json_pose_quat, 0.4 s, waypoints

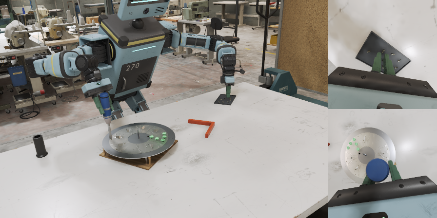R 508 -482 191, 50 0 -86, 0 -100 0, 34. L 531 312 28, 1 0 -100, 72 -69 0, 9. Base. Camera 1489 -1026 645, -69 60 -39, 67 74 -6
{"right": {"position": [0.508, -0.482, 0.191], "rotation": [0.001, 0.965, -0.001, 0.261], "gripper": 0.034}, "left": {"position": [0.531, 0.312, 0.028], "rotation": [0.000, 0.919, 0.394, 0.003], "gripper": 0.009}, "base": [0.000, 0.000, 0.000]}

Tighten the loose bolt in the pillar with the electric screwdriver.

{"right": {"position": [0.507, -0.484, 0.190], "rotation": [0.000, 0.966, -0.002, 0.259], "gripper": 0.000}, "left": {"position": [0.531, 0.312, 0.027], "rotation": [0.001, 0.919, 0.394, 0.004]}}
